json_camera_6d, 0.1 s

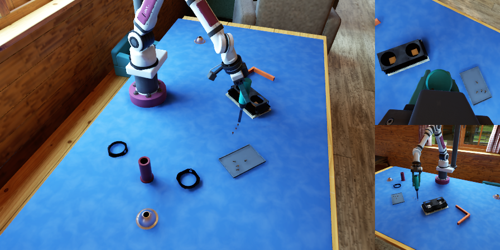R 219 -110 1037, 43 61 66, 8 71 -70, 34. Camera 814, 0 -71 -71
{"arm": {"position": [0.219, -0.110, 1.037], "rotation": [0.900, -0.354, -0.253, 0.079, 0.705, -0.705], "gripper": 0.034}}

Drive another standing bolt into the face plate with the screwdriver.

{"arm": {"position": [0.219, -0.108, 1.039], "rotation": [0.901, -0.354, -0.251, 0.080, 0.704, -0.706], "gripper": 0.000}}
